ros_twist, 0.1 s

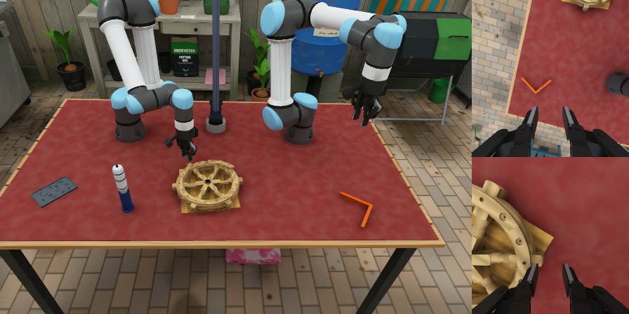R 305 -121 78, 0 -1 -100, -78 -63 0, 37. L 480 494 399, 1 0 -100, -96 -29 -1, 38. Camera 1388 25 1001, -76 5 -65, 3 100 4

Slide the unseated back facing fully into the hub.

right_twist: {linear: {x: -0.001, y: -0.001, z: -0.028}, angular: {x: 0.00, y: 0.00, z: 0.00}}
right_gripper: {position: 0.037}
left_twist: {linear: {x: 0.000, y: -0.001, z: 0.000}, angular: {x: 0.00, y: 0.00, z: 0.00}}
left_gripper: {position: 0.038}
